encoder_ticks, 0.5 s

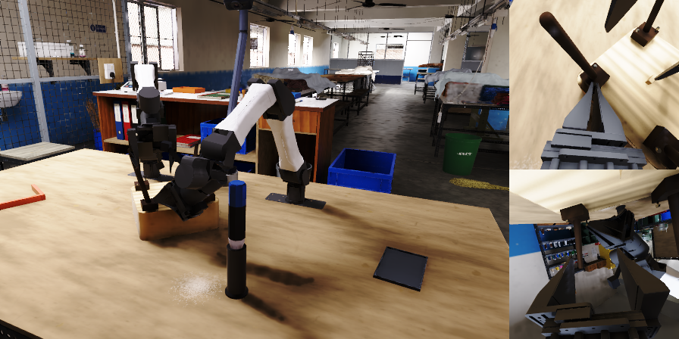R joints 42 0 117 -2 91 0, 413 10 929, 69 59 -42, -65 76 0, 74. L joints 13 27 96 37 42 105, 456 47 873, 6 -77 -63, -99 6 -16, 6. Camera 1135 604 1220, -88 -37 -30, -39 92 2
2521,2050,3376,2024,3083,2053,74,2200,2356,3141,2464,2530,3239,6

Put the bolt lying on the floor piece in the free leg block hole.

2521,2050,3376,2024,3083,2053,74,2200,2359,3141,2464,2527,3239,21
